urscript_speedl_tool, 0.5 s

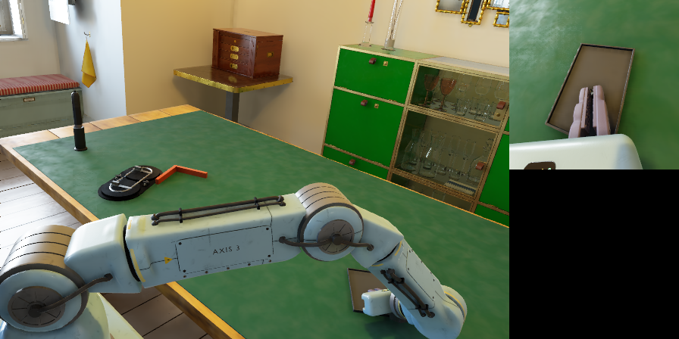R 337 624 724, -27 51 82, 95 0 31, 6. Base. Camera 640, 3 42 91, 100 -8 0

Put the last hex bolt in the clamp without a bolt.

speedl(in_tool([0.019, 0.000, -0.010, 0.00, -0.19, 0.00]), a=5)
rq_move(254)
set_base([0.000, 0.000, 0.000])
